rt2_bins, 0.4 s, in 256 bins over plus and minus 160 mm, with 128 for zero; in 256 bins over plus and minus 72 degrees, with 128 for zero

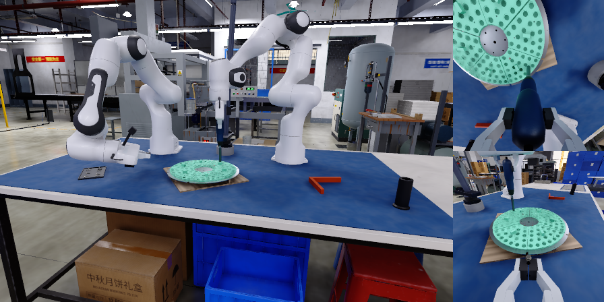R 493 -209 104, -46 87 -17, 88 47 0, 2. L 273 36 207, 0 2 -100, -97 -26 -1, 36. Camera 1406 326 380, -95 -21 -24, -22 97 1

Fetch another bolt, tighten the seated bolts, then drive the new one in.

0 128 128 128 128 128 128 255 128 128 139 128 128 128 170
